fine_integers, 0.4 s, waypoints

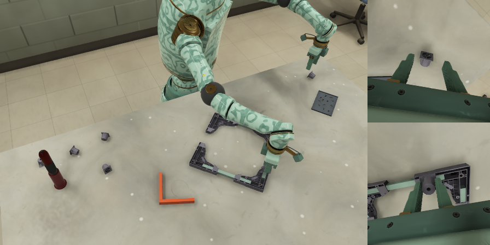R 597 -526 57, -1 0 -100, 4 -100 0, 25. L 631 166 74, 0 0 -100, 32 95 0, 56. Base. Camera 590 -1281 1086, -28 60 -75, 90 43 0
59711,-52624,5696,-31361,-683,208,2532,63144,16632,7382,-5103,-30957,15,5572,0,0,0

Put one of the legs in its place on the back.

59608,-52585,5467,-31364,-670,188,0,63135,16629,7385,-5099,-30958,17,5572,-5,-10,4
